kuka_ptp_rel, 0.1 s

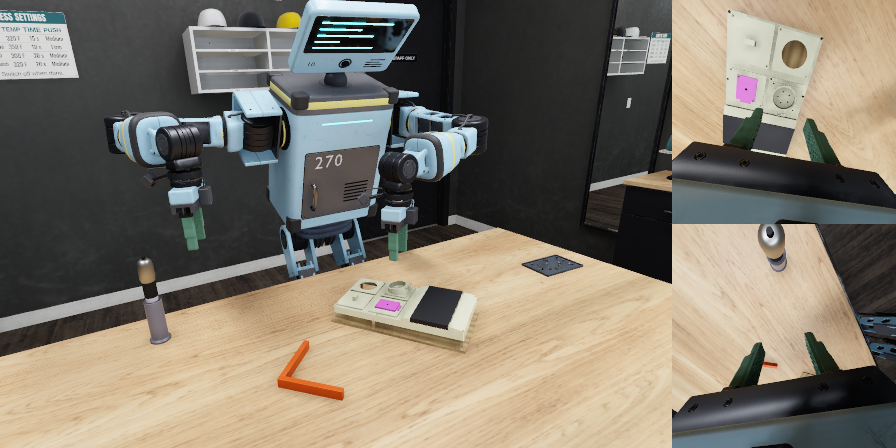R joints 80 97 -61 119 -87 88 -45, 334 -494 1009, 0 1 -100, -93 38 0, 56. L joints 104 5 -97 85 -95 82 -63, 454 -43 918, 0 0 -100, -58 81 0, 57. Torso joints 465. Base. Camera 1205 -585 1294, -85 42 -31, 46 89 -5

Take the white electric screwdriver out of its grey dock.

R: PTP_REL {A1 3.09, A2 1.92, A3 -3.79, A4 -1.58, A5 0.19, A6 -0.02, A7 -7.28}
L: PTP_REL {A1 -0.45, A2 -0.10, A3 -0.20, A4 -0.36, A5 -0.05, A6 -0.24, A7 -0.23}
SET_torso({t1 1.8})
